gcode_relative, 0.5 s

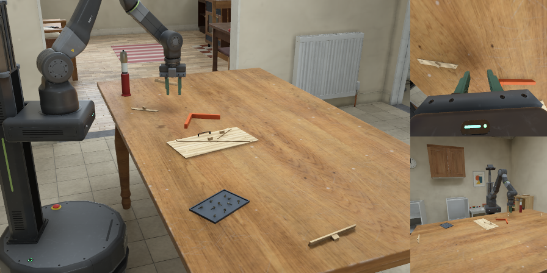R 508 157 851, 1 0 -100, 100 -7 1, 40. Base. Camera 554 -1679 1420, 5 92 -39, 100 -5 0

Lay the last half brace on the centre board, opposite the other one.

G91 G1 X-104.4 Y15.3 Z-1.8 A0.7 B0.0 C-33.5 S40.0
